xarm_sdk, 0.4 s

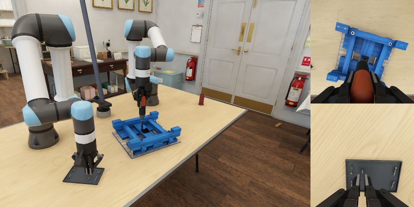R 478 -383 48, -1 1 -100, -76 -65 0, 8. L 397 0 222, 0 1 -100, 0 100 1, 36. Camera 1106 -685 624, -62 69 -38, 73 68 4
right.set_servo_cartesian([477.7, -383.1, 48.4, 180.0, 0.4, -49.8])
right.set_gripper_position(81)
left.set_servo_cartesian([397.4, 0.3, 222.0, 179.7, 0.0, -179.9])
left.set_gripper_position(361)

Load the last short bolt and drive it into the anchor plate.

right.set_servo_cartesian([477.0, -383.3, 35.8, 180.0, 0.4, -49.8])
right.set_gripper_position(90)
left.set_servo_cartesian([397.3, 0.4, 217.4, 179.8, 0.2, -179.9])
left.set_gripper_position(9)
